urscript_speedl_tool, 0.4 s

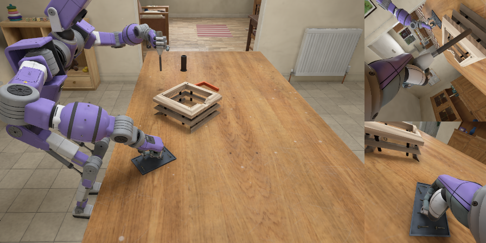R -118 626 698, -13 97 22, 94 5 33, 0, tips 17 39 106, 19 52 108, 7 43 69, -10 41 62. L -51 343 1201, 97 6 -22, 22 -5 97, 0, tips 36 -65 102, 20 -37 69, 5 -36 68, -9 -32 64. Base. Camera 638, 0 56 83, 100 -1 0

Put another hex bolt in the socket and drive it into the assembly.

speedl(in_tool([0.044, 0.008, -0.023, 0.02, -0.12, -0.16]), a=5) # right
rq_move(255) # right
set_thumb([0.000, 0.000, 0.000]) # right
set_index([0.000, 0.000, 0.000]) # right
set_middle([0.000, 0.000, 0.000]) # right
set_ring([0.000, 0.000, 0.000]) # right
speedl(in_tool([0.004, -0.002, -0.004, 0.05, 0.00, -0.02]), a=5) # left
rq_move(255) # left
set_thumb([-0.002, 0.000, -0.003]) # left
set_index([0.000, 0.000, 0.000]) # left
set_middle([0.003, -0.002, 0.000]) # left
set_ring([0.000, 0.000, 0.000]) # left
set_base([0.000, 0.000, 0.000])
